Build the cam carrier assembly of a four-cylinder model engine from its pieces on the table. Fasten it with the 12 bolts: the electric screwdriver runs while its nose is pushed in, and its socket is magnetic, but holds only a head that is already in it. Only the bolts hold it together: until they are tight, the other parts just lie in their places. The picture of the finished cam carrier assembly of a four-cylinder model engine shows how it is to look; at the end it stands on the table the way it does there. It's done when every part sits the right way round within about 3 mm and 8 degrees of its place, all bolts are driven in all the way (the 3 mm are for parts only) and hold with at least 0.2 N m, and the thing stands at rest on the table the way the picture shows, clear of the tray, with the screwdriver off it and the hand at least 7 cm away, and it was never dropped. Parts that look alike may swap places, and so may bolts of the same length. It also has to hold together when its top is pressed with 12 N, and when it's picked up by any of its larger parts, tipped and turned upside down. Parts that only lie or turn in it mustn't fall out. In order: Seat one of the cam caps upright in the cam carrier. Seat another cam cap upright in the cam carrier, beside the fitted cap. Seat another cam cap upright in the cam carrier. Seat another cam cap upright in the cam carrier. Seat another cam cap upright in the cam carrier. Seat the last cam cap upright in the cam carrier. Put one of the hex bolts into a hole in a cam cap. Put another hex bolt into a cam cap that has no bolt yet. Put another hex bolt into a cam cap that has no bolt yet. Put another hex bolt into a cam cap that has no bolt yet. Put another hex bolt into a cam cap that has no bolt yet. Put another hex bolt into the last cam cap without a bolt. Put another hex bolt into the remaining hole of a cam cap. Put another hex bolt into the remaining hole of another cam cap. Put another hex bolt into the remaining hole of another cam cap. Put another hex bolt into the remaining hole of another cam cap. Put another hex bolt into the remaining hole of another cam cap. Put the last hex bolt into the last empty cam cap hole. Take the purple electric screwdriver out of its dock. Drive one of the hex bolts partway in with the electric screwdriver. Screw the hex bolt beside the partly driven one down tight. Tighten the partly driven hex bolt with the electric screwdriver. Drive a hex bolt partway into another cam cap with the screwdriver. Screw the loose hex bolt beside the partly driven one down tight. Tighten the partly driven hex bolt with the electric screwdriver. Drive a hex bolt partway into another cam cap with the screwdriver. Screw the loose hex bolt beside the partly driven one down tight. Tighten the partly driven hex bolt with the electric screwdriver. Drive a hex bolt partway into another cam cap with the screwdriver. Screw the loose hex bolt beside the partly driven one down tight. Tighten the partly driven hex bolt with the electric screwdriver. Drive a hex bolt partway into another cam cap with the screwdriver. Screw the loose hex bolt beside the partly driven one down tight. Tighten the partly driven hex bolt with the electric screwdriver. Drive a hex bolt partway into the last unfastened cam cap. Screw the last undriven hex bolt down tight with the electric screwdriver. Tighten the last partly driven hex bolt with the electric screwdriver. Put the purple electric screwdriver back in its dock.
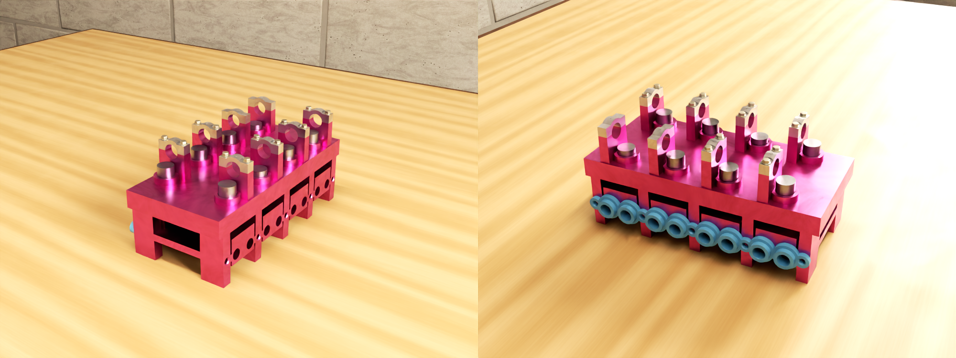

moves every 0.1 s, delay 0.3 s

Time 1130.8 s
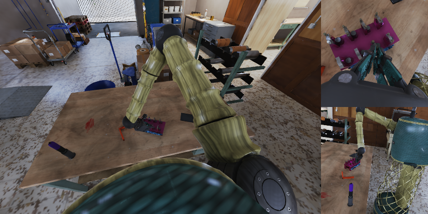C546 R479684368541584535556508417006e512534378 E473547

R501499500
R500500501
hold
hold
hold
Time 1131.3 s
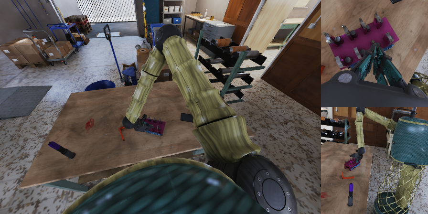C546 R479684368541584535556508417006e512533378 E473547

hold
hold
R500501500
hold
R500502500
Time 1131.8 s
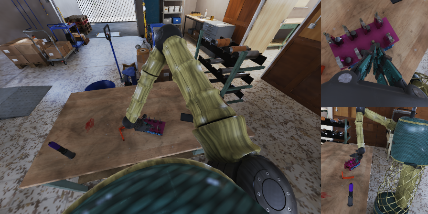C546 R479684368541584535556508417006e512534379 E473547

hold
R501502499
R501502499
hold
R500501501
